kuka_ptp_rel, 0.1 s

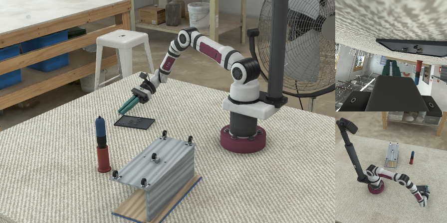R joints 102 72 73 49 88 5, 119 -504 51, 91 -14 -38, 11 99 -11, 6. Camera 1475 824 887, -71 -57 -41, -61 79 -3

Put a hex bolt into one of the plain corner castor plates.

PTP_REL {A1 -2.42, A2 0.22, A3 -1.35, A4 -1.59, A5 2.21, A6 -4.46}
GRIP(3.9)
